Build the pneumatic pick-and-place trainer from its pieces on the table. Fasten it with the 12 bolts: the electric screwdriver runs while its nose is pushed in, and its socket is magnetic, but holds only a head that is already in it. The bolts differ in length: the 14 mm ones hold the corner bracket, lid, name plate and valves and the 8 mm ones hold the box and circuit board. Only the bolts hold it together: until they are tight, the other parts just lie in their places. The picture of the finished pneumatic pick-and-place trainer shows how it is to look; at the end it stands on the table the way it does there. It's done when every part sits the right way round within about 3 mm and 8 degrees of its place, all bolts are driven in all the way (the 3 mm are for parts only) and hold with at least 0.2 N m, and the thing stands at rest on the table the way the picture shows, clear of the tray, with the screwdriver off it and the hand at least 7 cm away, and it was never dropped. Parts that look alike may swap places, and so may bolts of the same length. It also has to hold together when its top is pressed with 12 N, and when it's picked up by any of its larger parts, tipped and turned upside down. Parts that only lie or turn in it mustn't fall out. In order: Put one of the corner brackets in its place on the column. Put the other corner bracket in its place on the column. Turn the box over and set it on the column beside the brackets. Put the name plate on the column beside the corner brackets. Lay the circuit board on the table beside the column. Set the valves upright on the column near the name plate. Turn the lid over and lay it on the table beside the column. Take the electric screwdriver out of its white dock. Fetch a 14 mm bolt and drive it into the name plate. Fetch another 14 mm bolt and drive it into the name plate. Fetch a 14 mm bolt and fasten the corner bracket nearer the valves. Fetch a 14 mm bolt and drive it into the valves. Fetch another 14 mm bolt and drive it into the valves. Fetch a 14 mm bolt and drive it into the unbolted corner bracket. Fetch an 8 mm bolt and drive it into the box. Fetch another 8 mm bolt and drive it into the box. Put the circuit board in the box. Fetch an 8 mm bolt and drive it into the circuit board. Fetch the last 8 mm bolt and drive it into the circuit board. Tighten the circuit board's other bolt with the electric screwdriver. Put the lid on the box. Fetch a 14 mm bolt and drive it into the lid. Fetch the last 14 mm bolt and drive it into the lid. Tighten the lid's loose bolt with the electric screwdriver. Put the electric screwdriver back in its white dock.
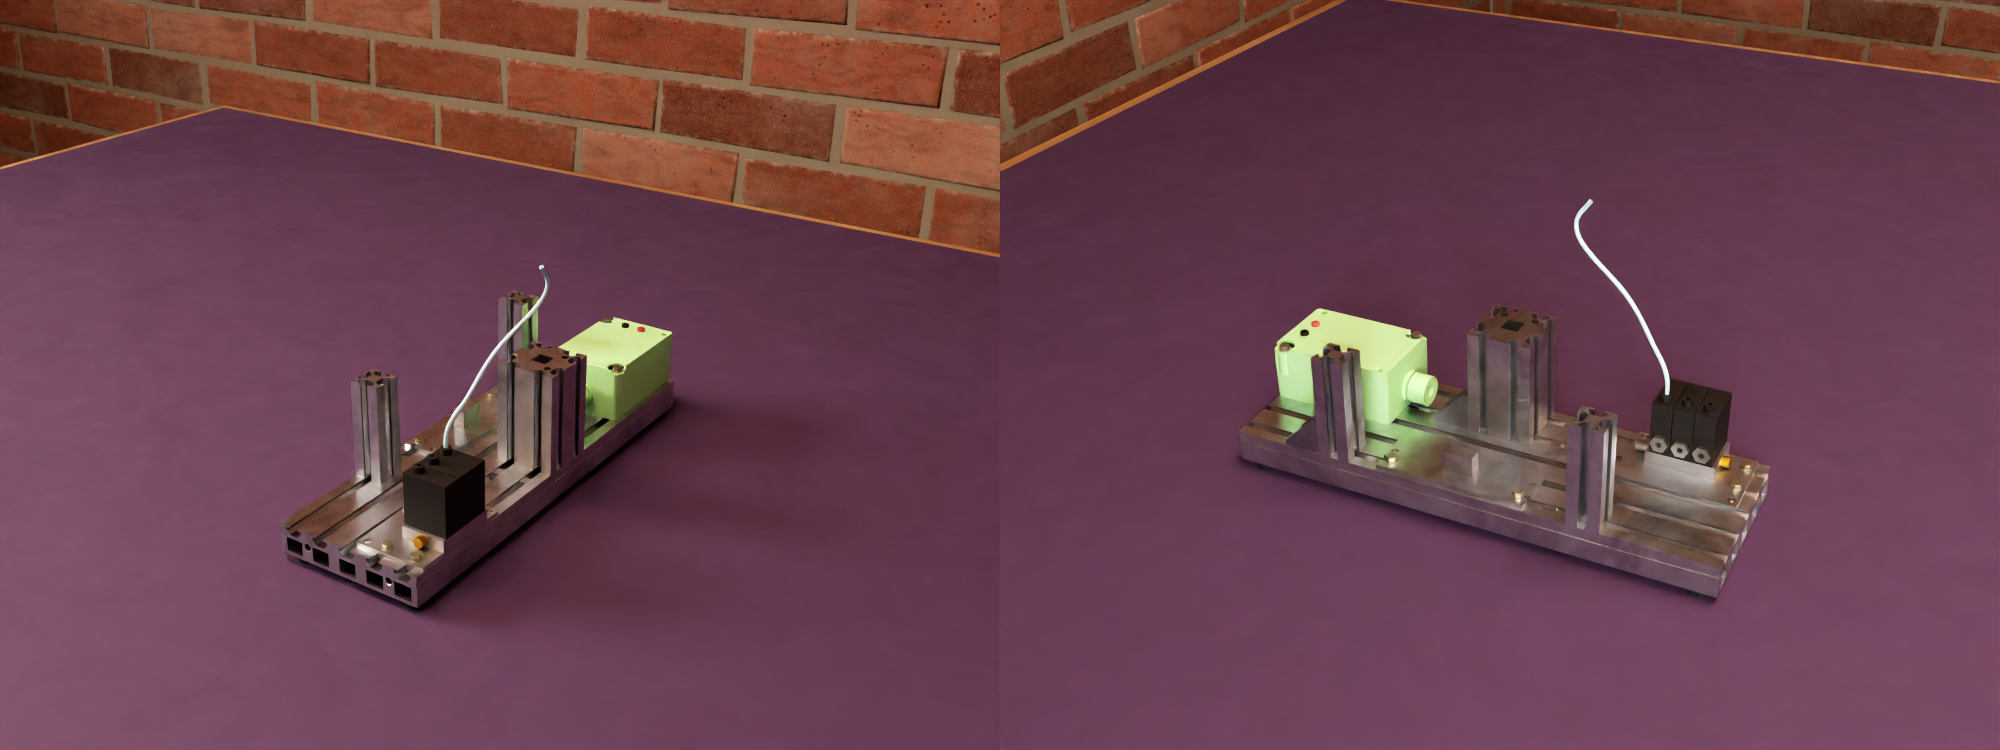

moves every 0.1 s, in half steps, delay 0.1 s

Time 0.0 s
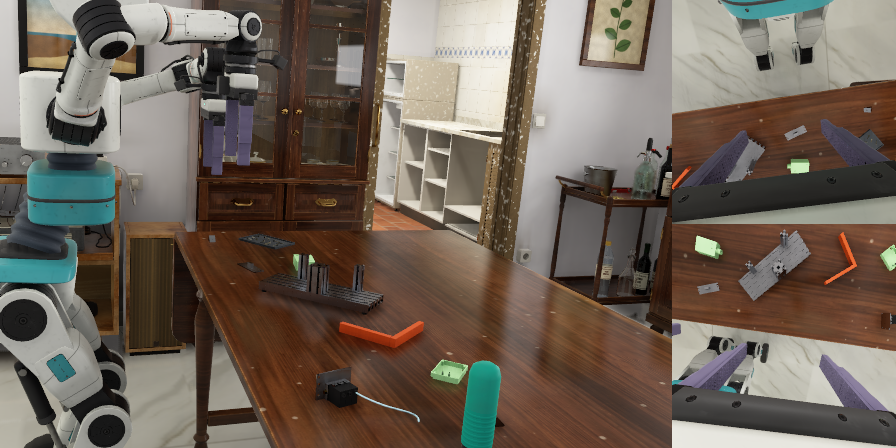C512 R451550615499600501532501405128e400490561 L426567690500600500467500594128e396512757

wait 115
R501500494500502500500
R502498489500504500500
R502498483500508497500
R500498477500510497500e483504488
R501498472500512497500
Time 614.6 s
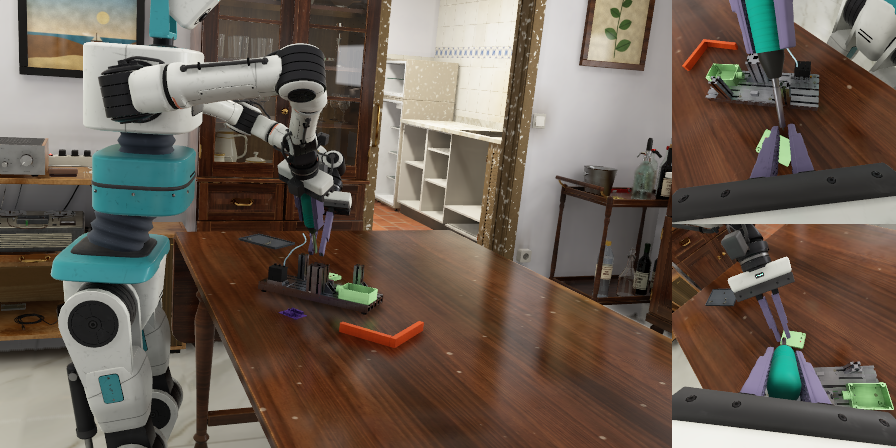C512 R491592670511580559580528448037e484503564 L494617689488580441402499518016e436538754

hold
R500498500 L500500500500500500497
hold
hold
R500490493 L499494506
R499480486 L501486514500500500503
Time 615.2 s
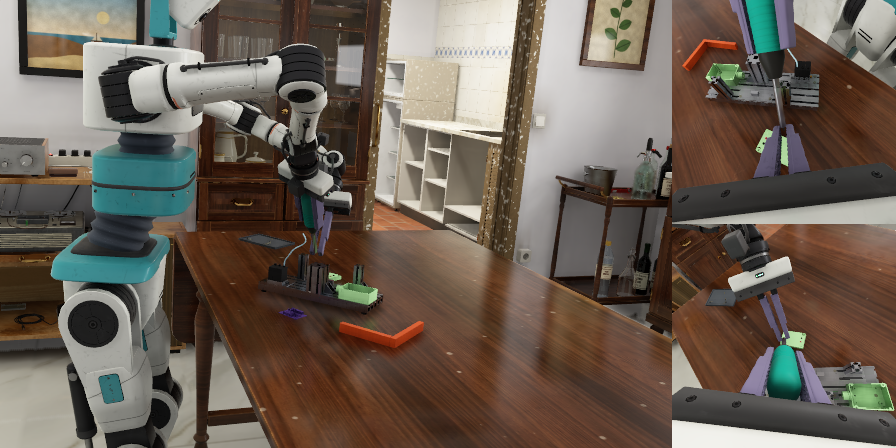C512 R491592670511580560581528448037e484503564 L495616689488580441402499518010e437538754

R507476472495508504500e490468487 L498478534506500498500
R518476464487518510500 L494472548515500496518
R532484456478530514500 L484472568525500496500
R545492451473540518500 L473476583534500495528
R552496446470544520500 L467476593540500493500
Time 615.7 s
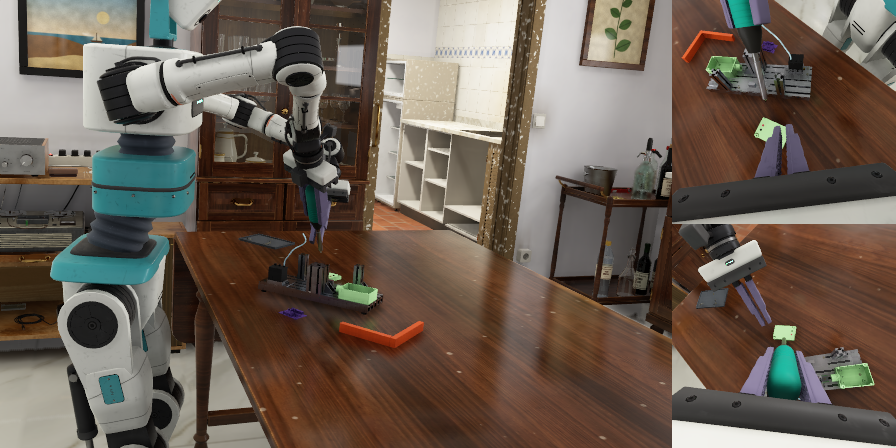C512 R495587662513586550571528435037e482495562 L493610700490586449402499518019e432533758

R553494444469546521500 L466474594540500493509
R552494443469548521500 L467474593540500493500
R549494442467548520500 L468476590539500495506
R544498446471544517500 L472478579535500496500
R539504455475538517500 L478480564528500497500
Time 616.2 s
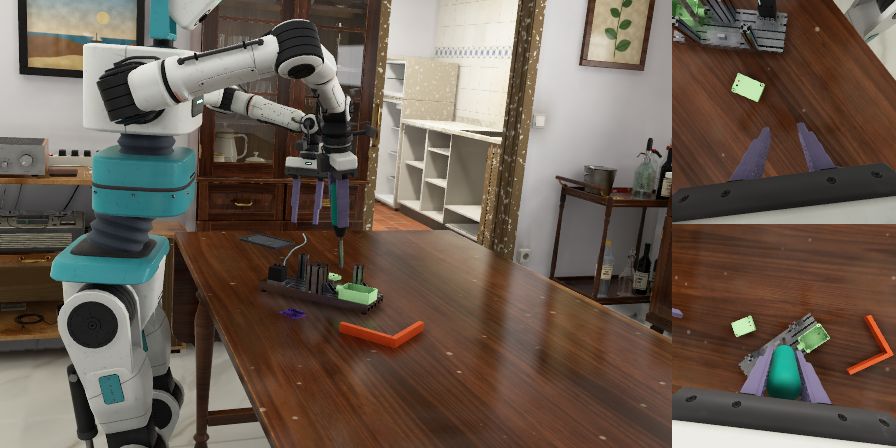C512 R510586645507599514526511404037e482493571 L483603727498599487401500517048e416523765

R527522467481528512500 L485486544519500498500
R515538481489516506500 L491492524512500499500
R507540492496508501500 L496496511
R503528498 L498498504502500499505
R500512500
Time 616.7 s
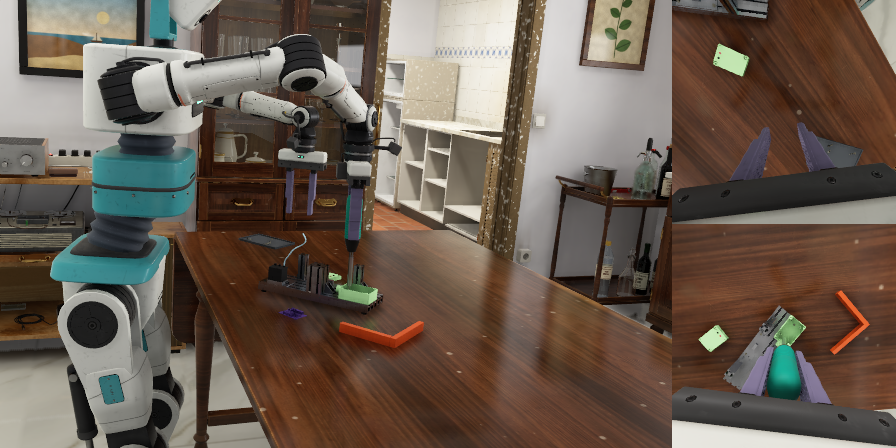C512 R515593639500600501507501400037e483499576 L480600736500600500401500517048e413522766

R500502500
R500498500 L499502498500500500497
hold
L500500500
L500500500500500500507
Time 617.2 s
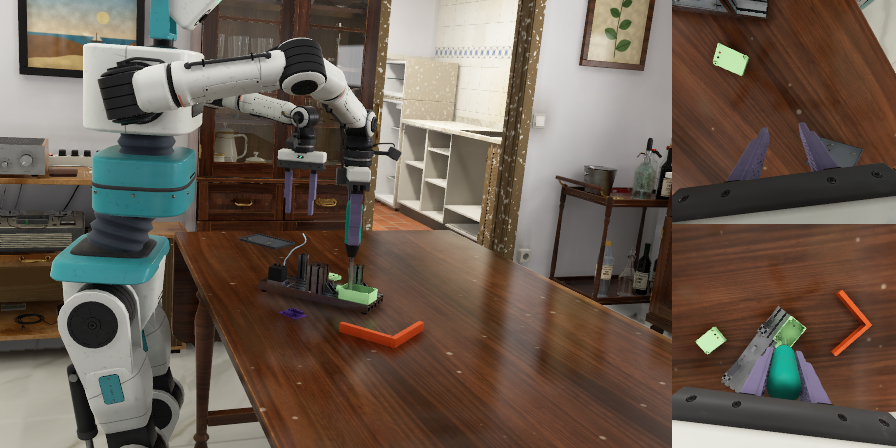C512 R516595639501600501507501400037e483500577 L480600736500600500401500517050e412522766

hold
hold
hold
hold
hold
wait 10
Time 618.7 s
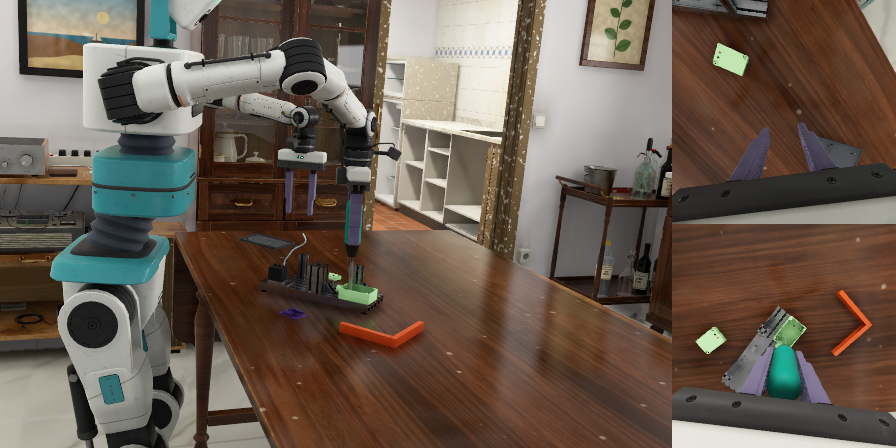C512 R516595639500600501507501400037e483500576 L480600736500600500401500517050e412522766

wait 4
R500502500
R499508498e499500506
R499510498
R500508500 L500498500
R500506500
R500504500
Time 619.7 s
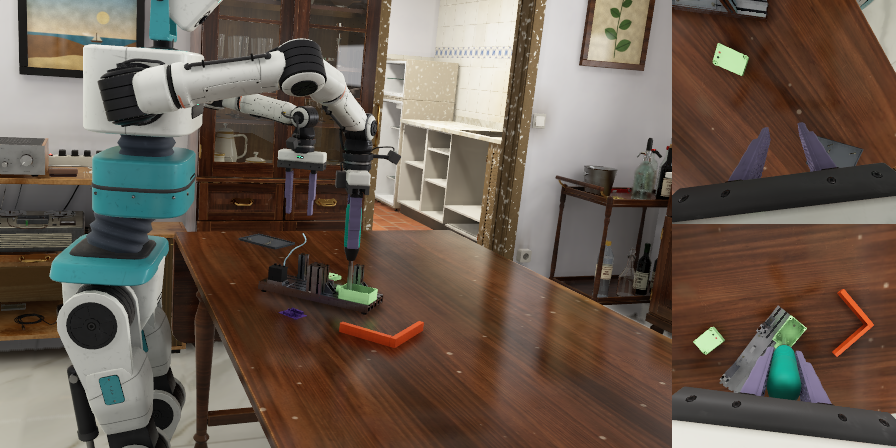C512 R515598639500600501507501400037e483501577 L480600736500600500401500517050e412523766

R500504500
hold
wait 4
R500506500
R500508500
R500510500
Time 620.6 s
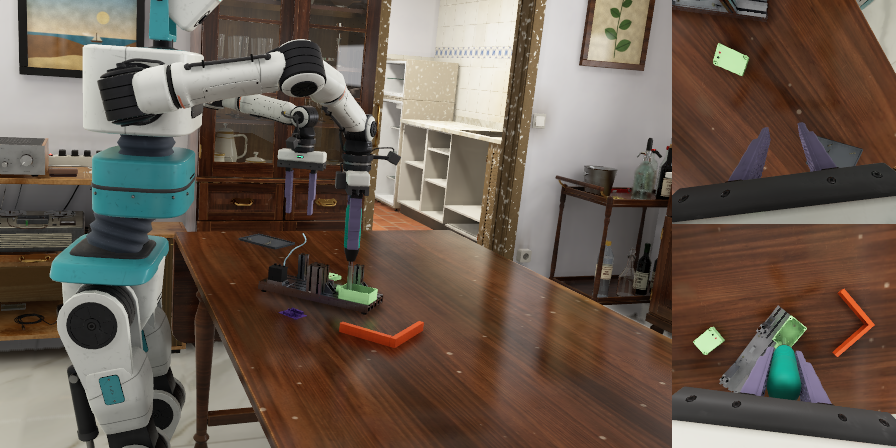C512 R515598639500600501507501400037e483501577 L480600736500600500401500517050e412523766

hold
R501506502
hold
R501506504
R500508503
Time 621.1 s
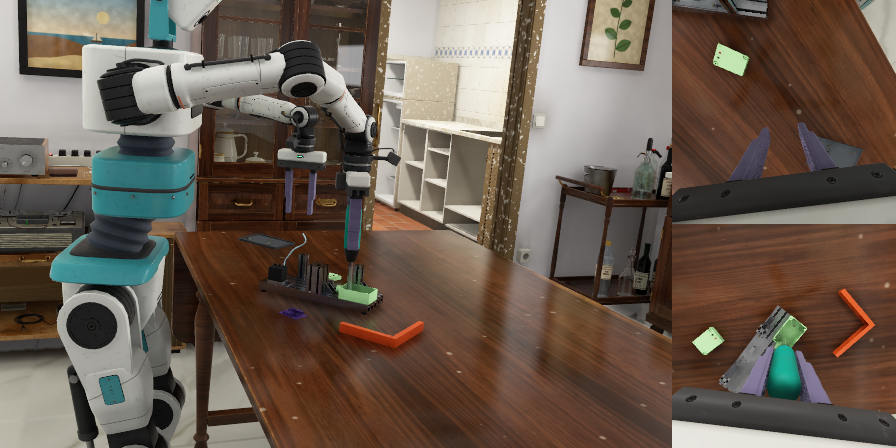C512 R515598639500600500507500400037e483502578 L480600736500600500401500517050e412523766

R498506501
hold
R499508498
hold
R499508498
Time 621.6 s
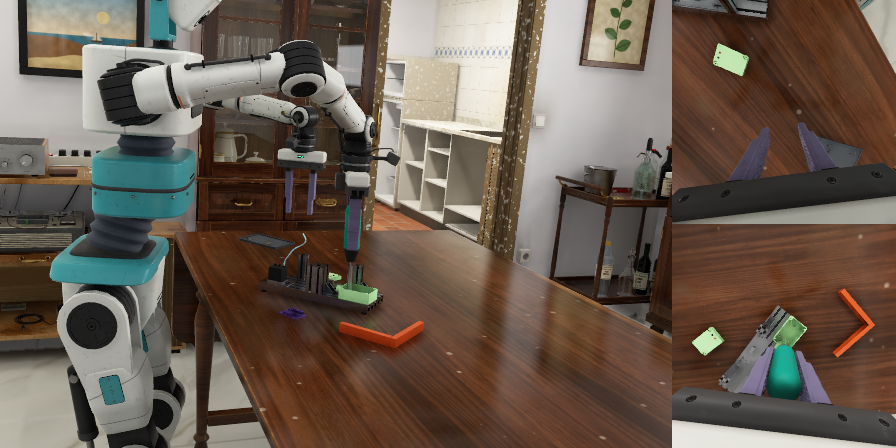C512 R515598639501600500507500400037e483501578 L480600736500600500401500517050e412523766

R500506497
R502506499
hold
R503508500
hold
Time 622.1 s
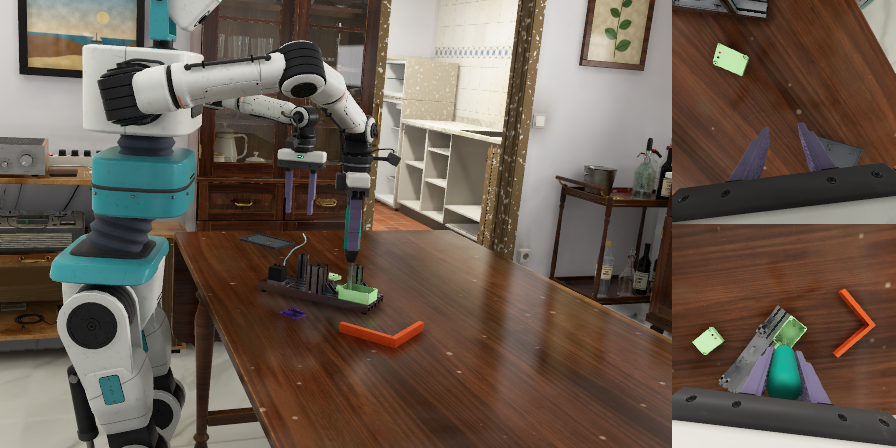C512 R515599639500600501507501400037e483502577 L480600736500600500401500517050e412523766

R501508502
hold
R498508501
hold
hold
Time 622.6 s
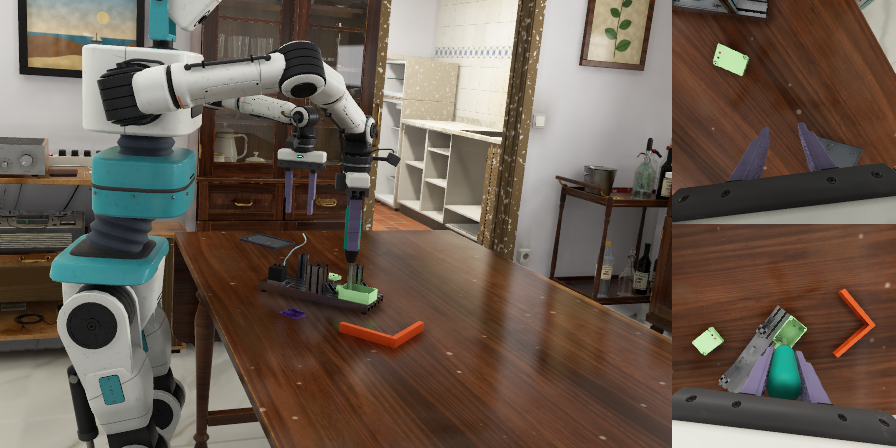C512 R515598639500600501507501400037e483502578 L480600736500600500401500517050e412523766

hold
hold
hold
hold
hold
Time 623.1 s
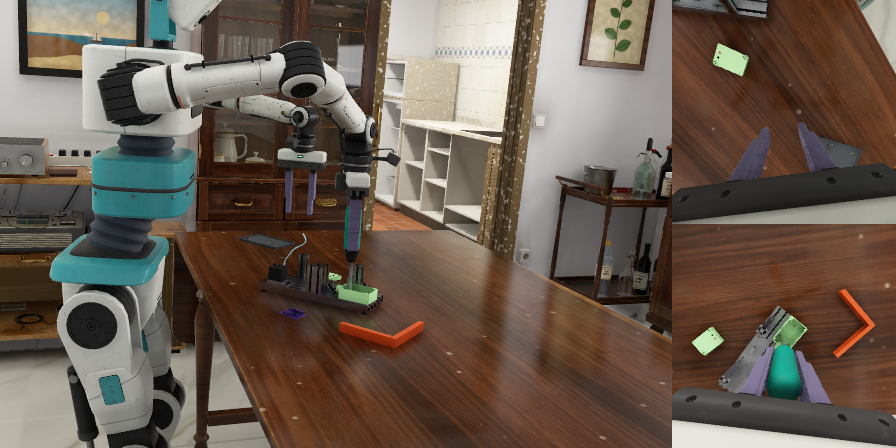C512 R515599639501600501507501400037e483502578 L480600736500600500401500517050e412523766

hold
R500504500
R500498500
R500498500
hold
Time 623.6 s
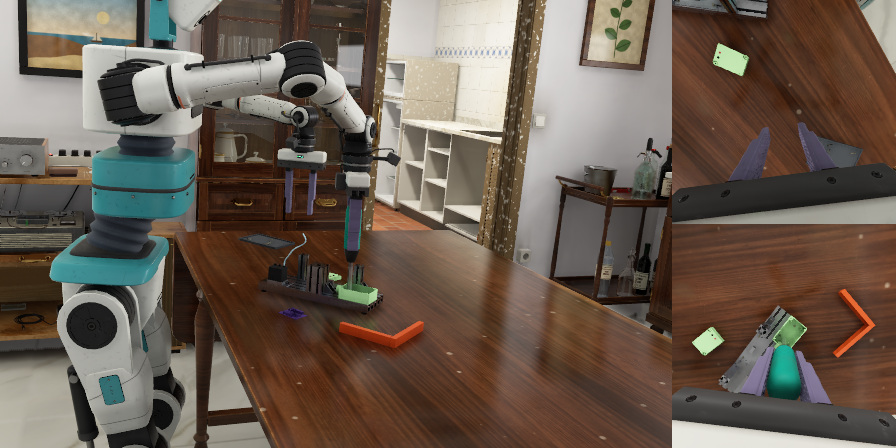C512 R515598639501600501507501400037e483501577 L480600736500600500401500517050e412523766

hold
hold
hold
hold
hold
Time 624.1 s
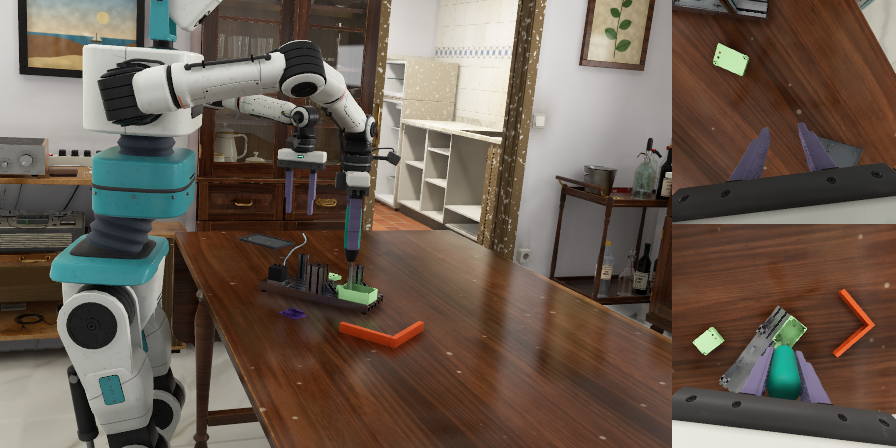C512 R515598639501600501507501400037e483501577 L480600736500600500401500517050e412523766

hold
hold
R500508500
R499512498
R500510500
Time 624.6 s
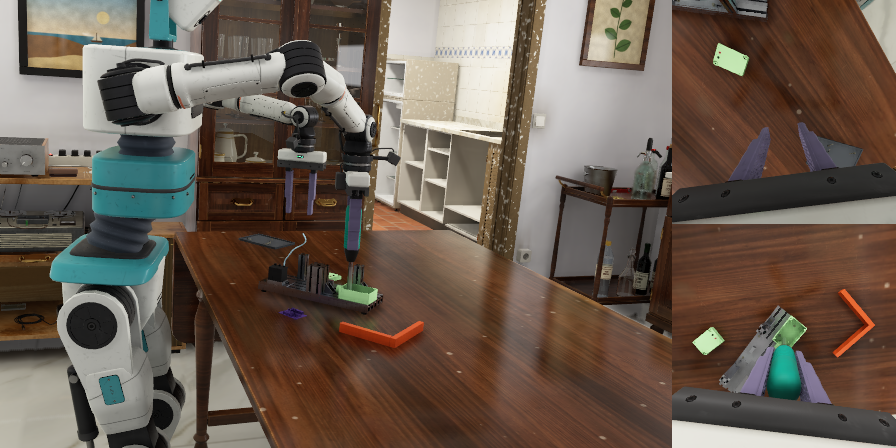C512 R515598639501600501507501400037e483502577 L480600736500600500401500517050e412523766

R500508500
R500508500
hold
hold
hold
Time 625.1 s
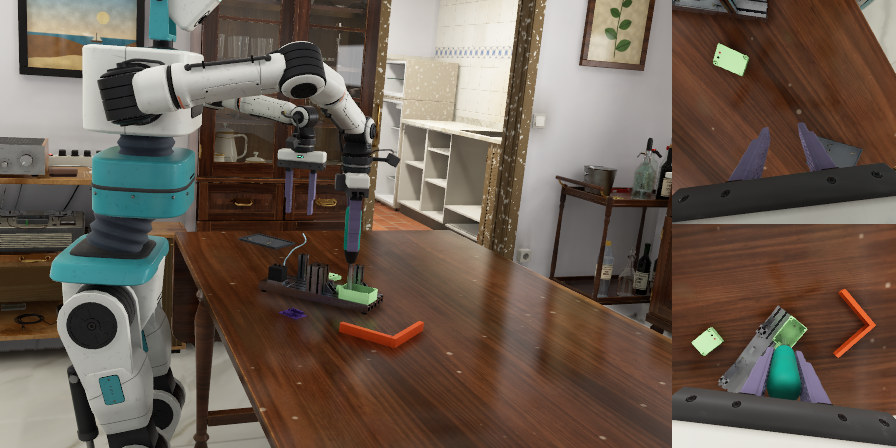C512 R515599639501600501507501400037e483502577 L480600736500600500401500517050e412523766

R500508500
hold
hold
hold
hold
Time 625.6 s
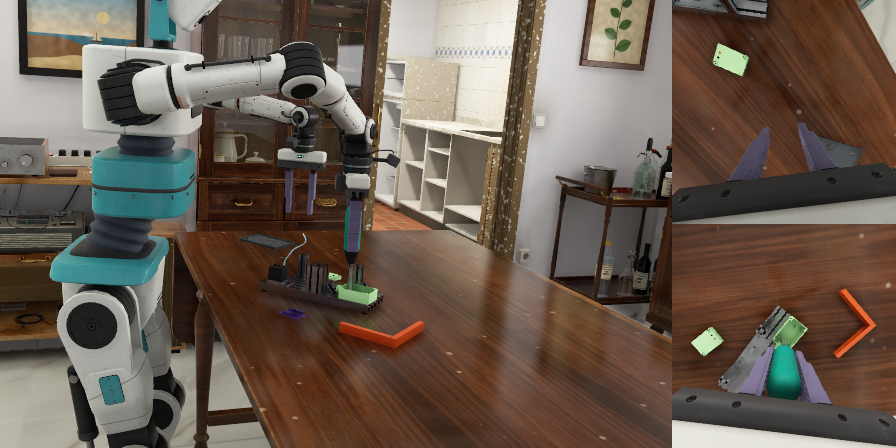C512 R515599639501600501507501400037e483502578 L480600736500600500401500517050e412523766

R500508500
R500508500
hold
hold
hold
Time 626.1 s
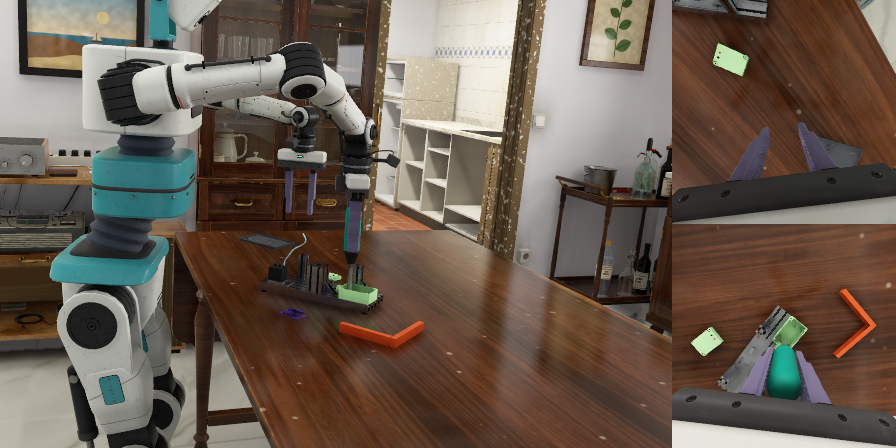C512 R515599639501600501507501400037e483502578 L480600736500600500401500517050e412523766

R500508500
hold
hold
hold
hold
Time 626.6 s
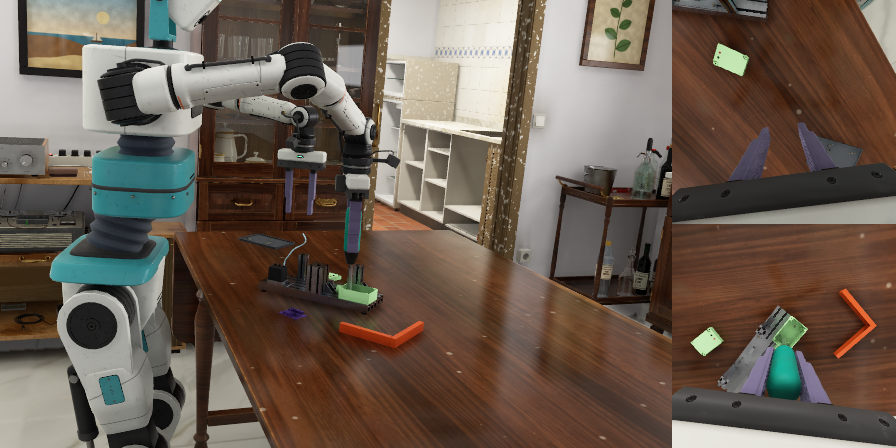C512 R515600639501600501507501400037e483502578 L480600736500600500401500517050e412523766

hold
hold
hold
hold
hold
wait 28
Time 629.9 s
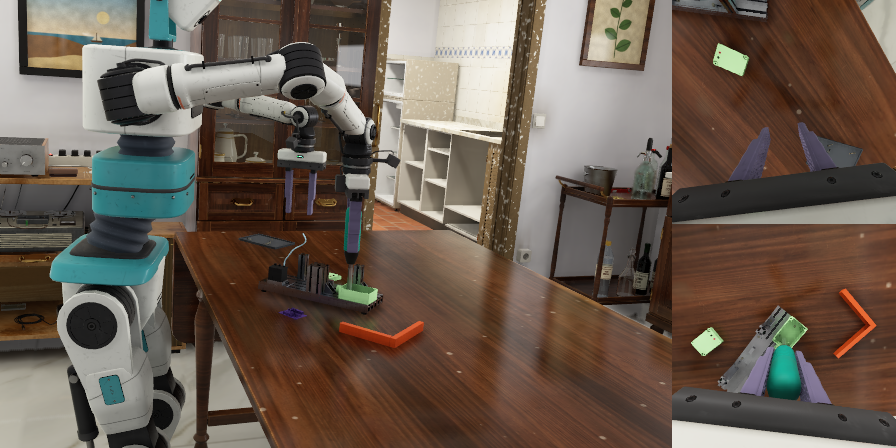C512 R515600639501600501507501400037e483502578 L480600736500600500401500517050e412523766

hold
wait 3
R500500500
R500486500
R500470497
R503452490
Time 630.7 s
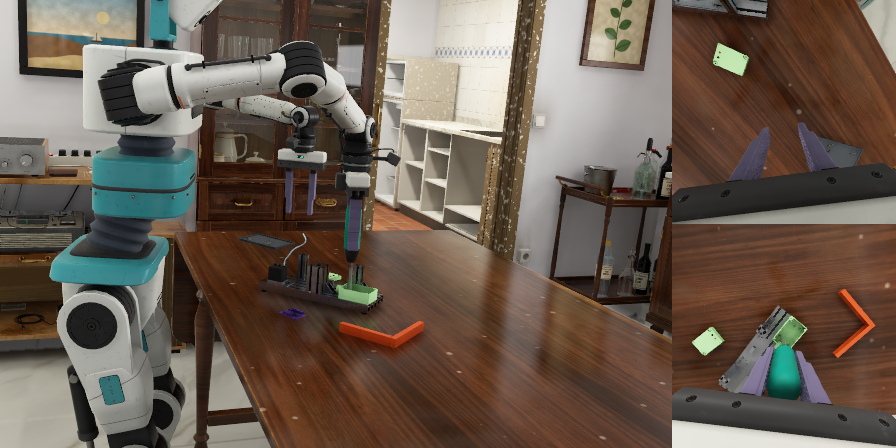C512 R515598639501600501507501400037e483502577 L480600736500600500401500517050e412523766

R505444476
R509456453e494468459
R512472433
R514480416
R515482408
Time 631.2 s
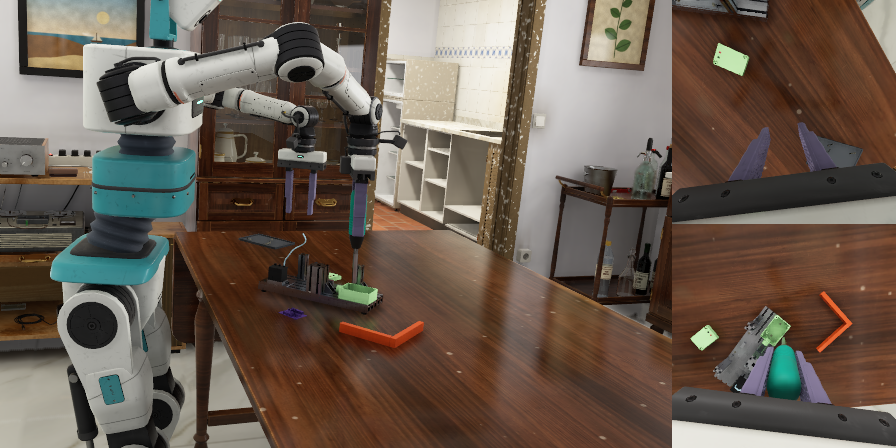C512 R518587627501600501507501400037e482494567 L480600736500600500401500517050e412522766

R514482406e486486428
R514482406
R515484408
R516486412
R513488425e481494455
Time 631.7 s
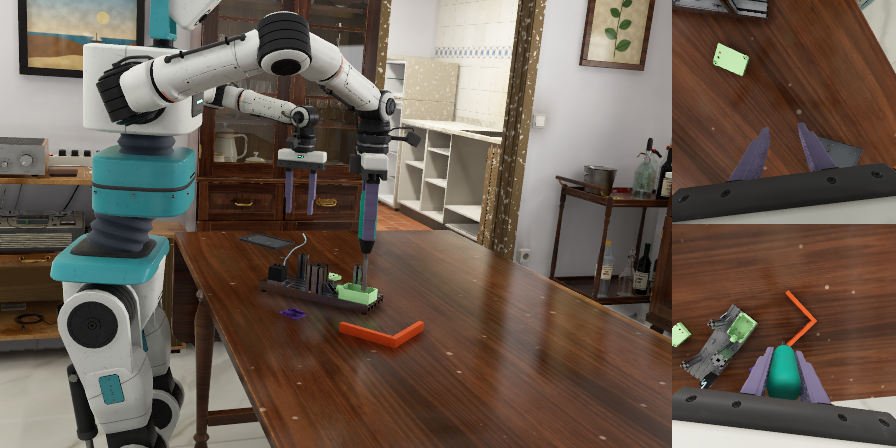C512 R522583599501600501507501400037e476492543 L480600736500600500401500517050e412522766

R511490439
R509492458
R505494476
hold
hold
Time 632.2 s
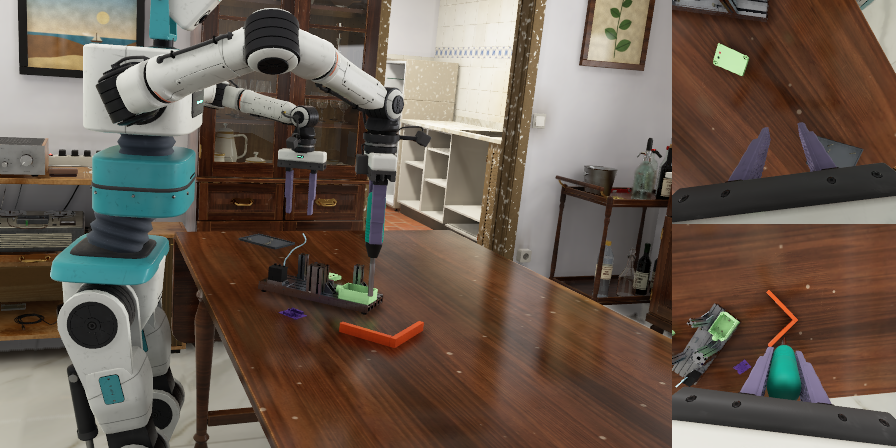C512 R524582589500600501507501400037e473491537 L480600736500600500401500517050e412522766

hold
R500498500
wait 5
L500496497500498500500
L501486492500494500500
L501472479500488500500
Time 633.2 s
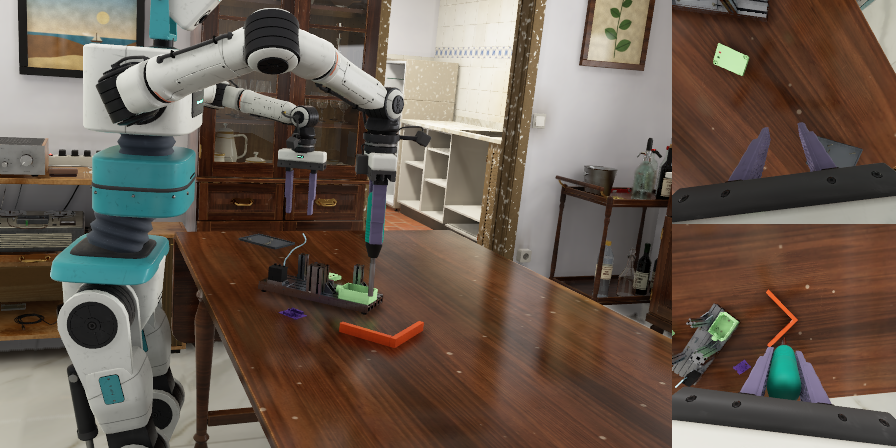C512 R524582589501600501507501400037e473491537 L480600735500600500401500515050e413522766

L502456466500478500503
L501444449500466500500
L504440432500454500500e541486491
L505452418500446500500
L505468408498440501494
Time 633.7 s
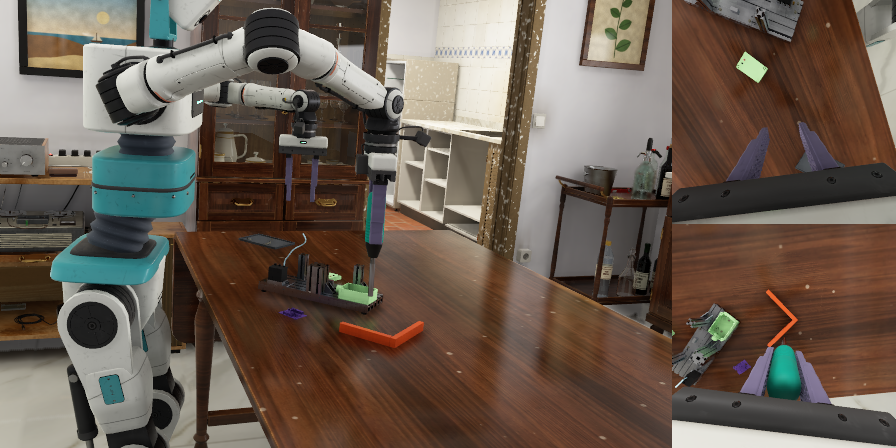C512 R524582589501600501507501400037e473491537 L481588724500600500401500490053e418520765

L505486404498436501500
L506494405500436500493
L506498405501436502500
L506500405500434503500
L506500405500434503500
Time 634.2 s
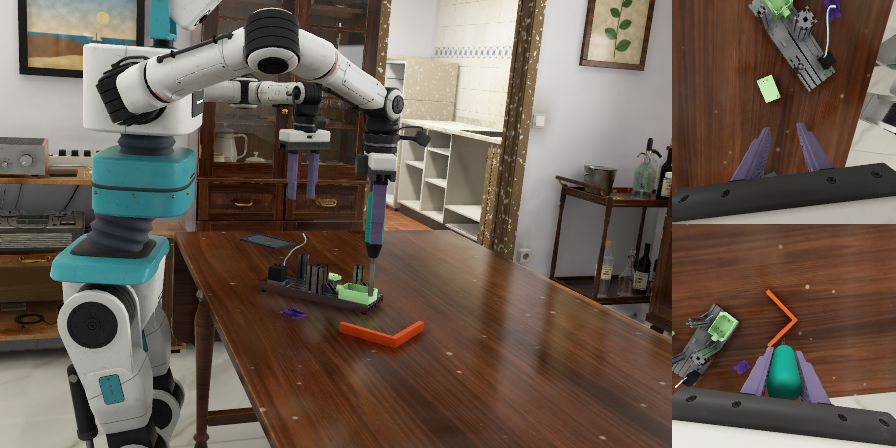C512 R524582589501600501507501400037e473491537 L482583698499600501423500436046e438521757

L505498404501436502500e574496442
Re501500502 L505498404502436503500
L505500404501436504500e566500432
L505500404499436506503
L506496402498436504500
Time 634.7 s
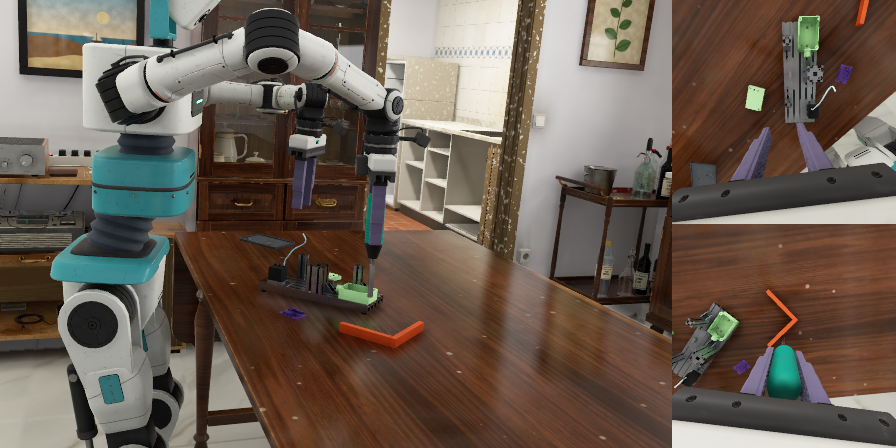C512 R524582589500600501507501400037e474491537 L484583668494600501480500402046e461521735

L502502403499436506500
L505502404498436507500
L504516406496438505494
L504534409496440505500
L504558419498446504500
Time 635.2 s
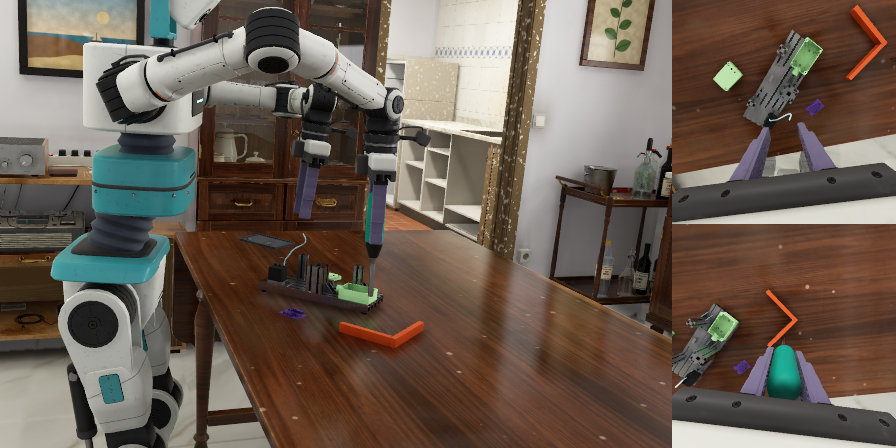C512 R524582589501600501507501400037e474491537 L485584644489599496534499406049e470523719

L505576434497456502504
L504588446496466501500
L505596456496472501500
L503594468498476501500
L502584476497482500500
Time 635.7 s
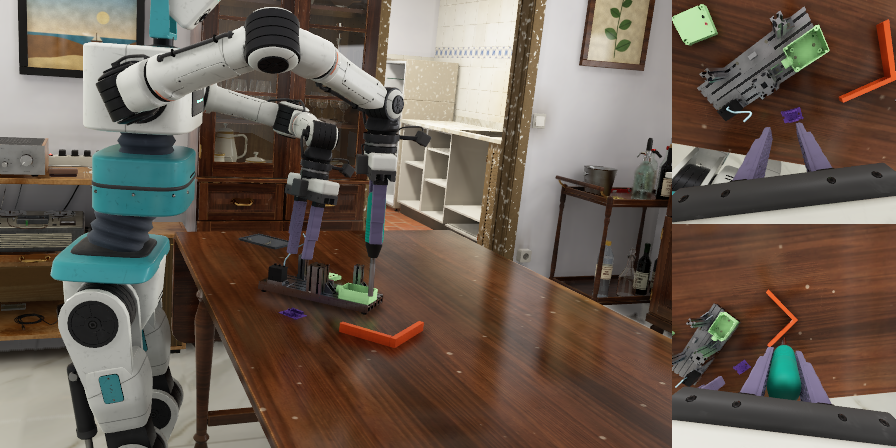C512 R524582589501600501507501400037e474491537 L487605627488599489567500426043e473535706

L501564482497488500500
L502540489499492498500
L501520494
L500508497
hold
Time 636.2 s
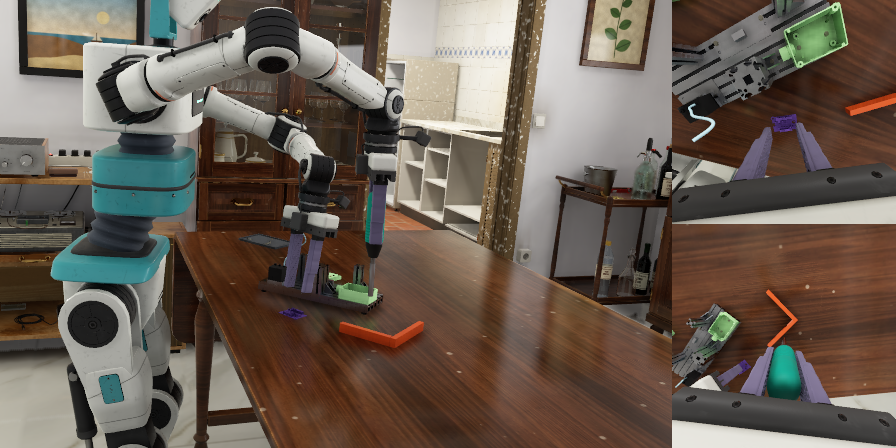C512 R524582589501600501507501400037e474491537 L487620622489599487575500434043e471543702

hold
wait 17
L500500500500500500503
L499506498
L498516497500500500496
L496530495
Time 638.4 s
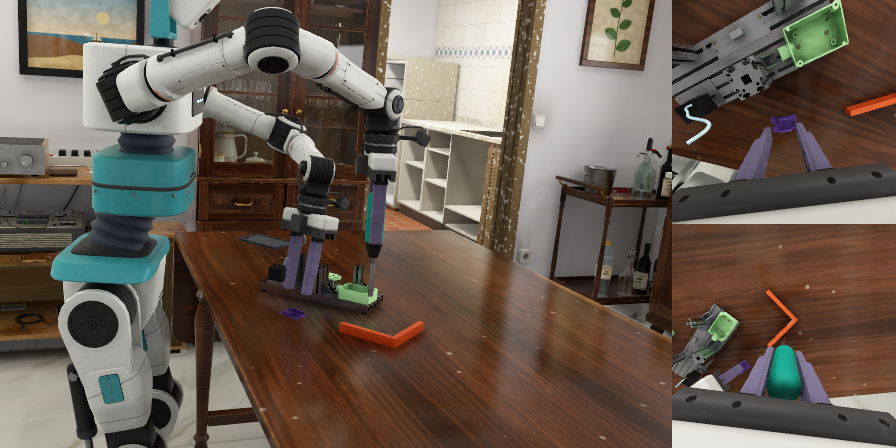C512 R524582589501600501507501400037e474491537 L487622622489599487575500434046e471544701

L496538495
L496536495
L495530496
L498522497
L498516497
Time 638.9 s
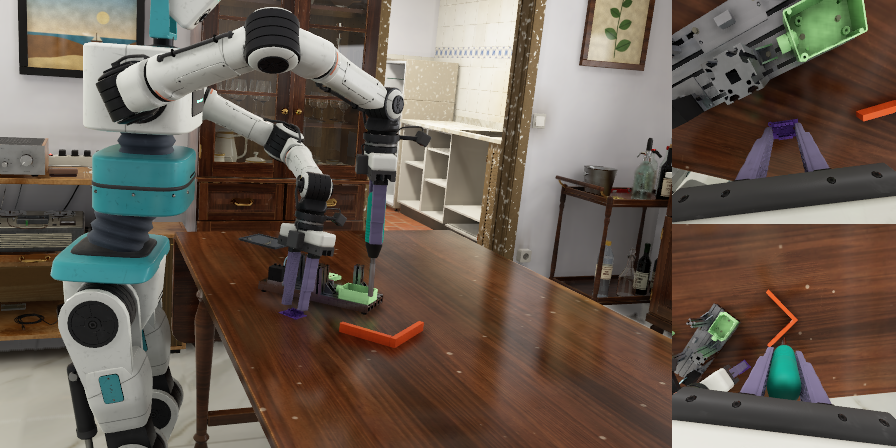C512 R524582589501600501507501400037e474491537 L486630621489599487575500434039e470548699

L499510498
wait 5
L500500500500500500497
hold
hold
L502500499500498500497
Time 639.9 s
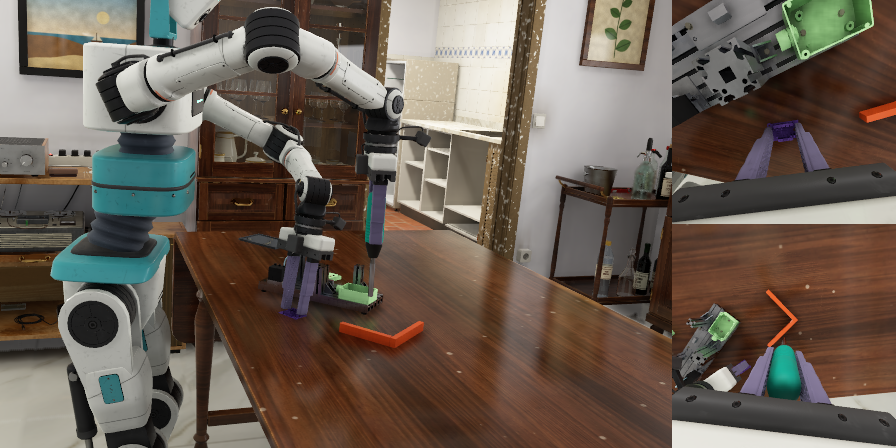C512 R524582589501600501507501400037e474491537 L486632620489599487575500434036e469549698

hold
L500500500500500500497
hold
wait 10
L500492500
L500480500
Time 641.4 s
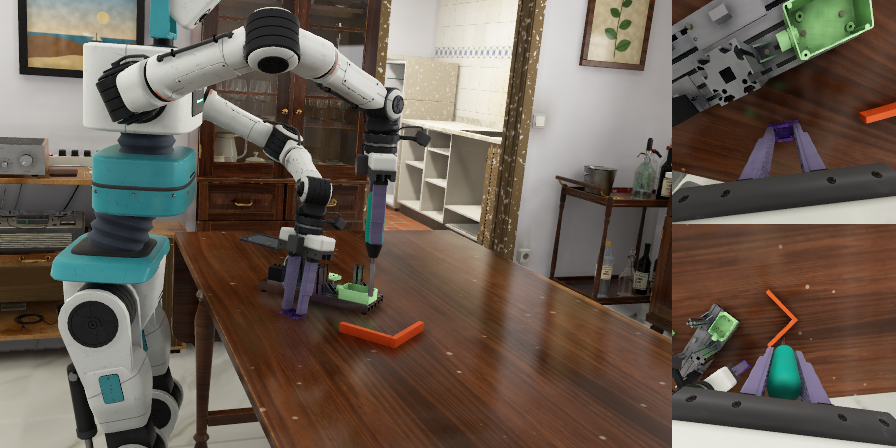C512 R524582589501600501507501400037e474491537 L486631620489599487575500434034e469549698

L510464503499498498500
L522456509500496500500e511472512
L542460519500492500500
L561466527500486500500
L573470533500484503500
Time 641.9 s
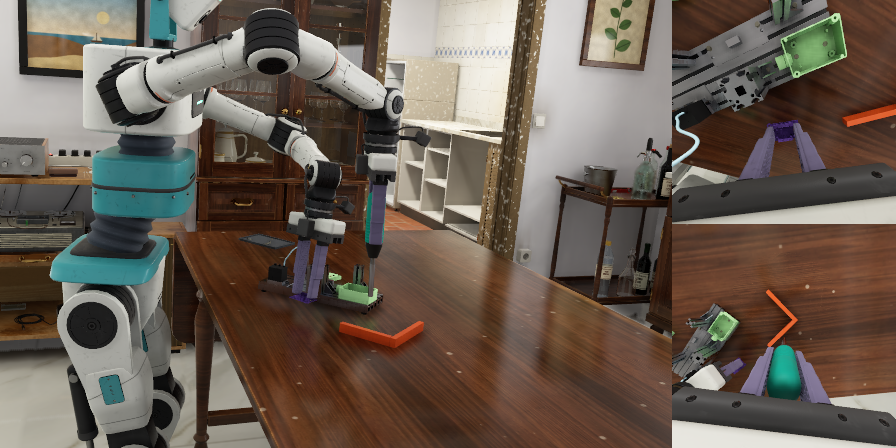C512 R524582589501600501507501400037e473492537 L493622623490599486579499438034e471544701

L579474538501484502500
L582474538500484500500
R500498500 L579472535499482498500
L570476532500484500500
L556486528502488499500
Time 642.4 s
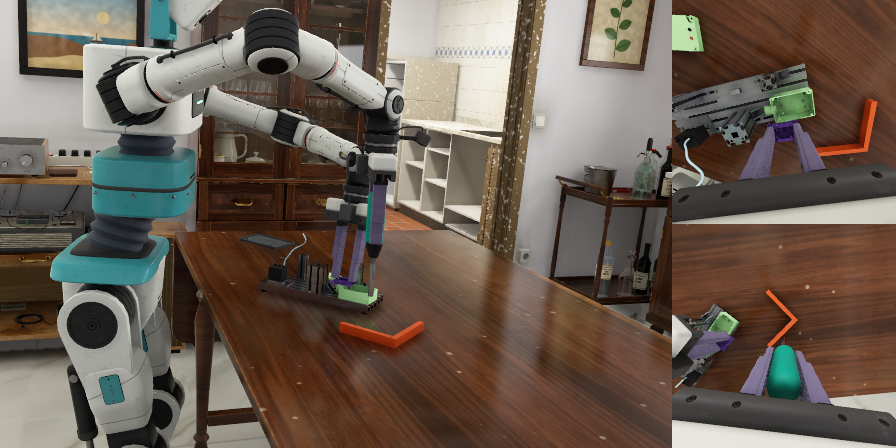C512 R524582589501600501507501400037e473491537 L514614633491598484588500452034e473539701

L539506518502492499500
L523524510
L511530504499498498500
L504524502500498497500
L498514501
